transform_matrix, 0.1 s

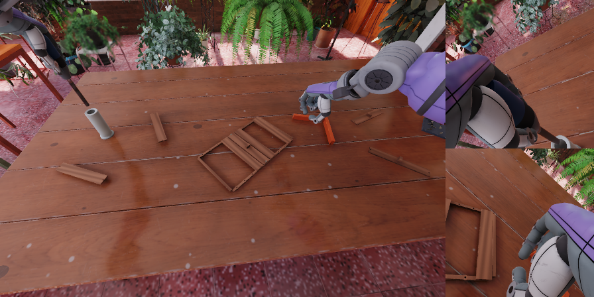R 572 -297 133, 0 0 -100, 98 21 0, 5, tips 17 33 107, 18 61 108, 7 44 74, -10 40 66. L 689 392 261, 0 -2 -100, -96 -28 0, 26, tips 18 -26 124, 21 -68 125, 4 -66 124, -13 -64 122. Base. Head -5 50. Camera 183 -6 479, 64 -5 -77, -8 -100 0
right matrix: -0.210 0.978 0.003 0.572 0.978 0.210 0.000 -0.297 -0.001 0.003 -1.000 0.133; gripper: 0.005; thumb: 0.017 0.033 0.107; index: 0.018 0.061 0.108; middle: 0.007 0.044 0.074; ring: -0.010 0.040 0.066
left matrix: 0.277 -0.961 0.000 0.689 -0.961 -0.277 -0.015 0.392 0.015 0.004 -1.000 0.261; gripper: 0.026; thumb: 0.018 -0.026 0.124; index: 0.021 -0.068 0.125; middle: 0.004 -0.066 0.124; ring: -0.013 -0.064 0.122
base: 0.000 0.000 0.000
head: -0.084 0.873

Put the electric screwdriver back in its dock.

right matrix: -0.210 0.978 0.003 0.571 0.978 0.210 0.000 -0.297 -0.001 0.003 -1.000 0.133
left matrix: 0.277 -0.961 0.001 0.687 -0.961 -0.277 -0.016 0.392 0.015 0.004 -1.000 0.257; gripper: 0.011; thumb: 0.020 -0.056 0.113; index: 0.020 -0.051 0.120; middle: 0.004 -0.060 0.122
head: -0.086 0.872
